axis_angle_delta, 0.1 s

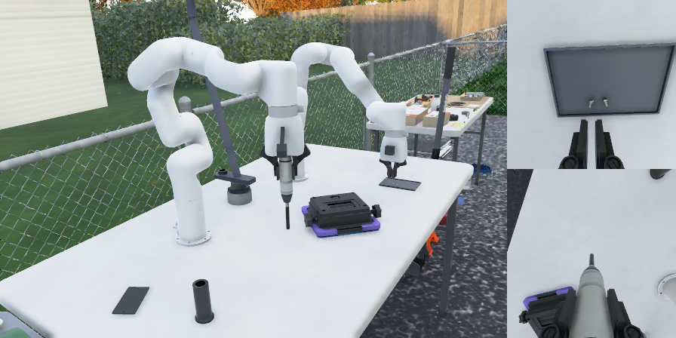R 447 -324 305, 0 0 -100, -87 -49 0, 34. L 478 419 65, 0 -9 -100, 100 -1 0, 8. Camera 1039 -1213 677, -59 74 -32, 80 60 -7

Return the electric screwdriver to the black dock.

right position: -0.5 -5.4 0.6; rotation: -0.14 -0.13 0.98 0.5; gripper: 0.0
left position: 0.0 0.0 0.0; gripper: 0.9
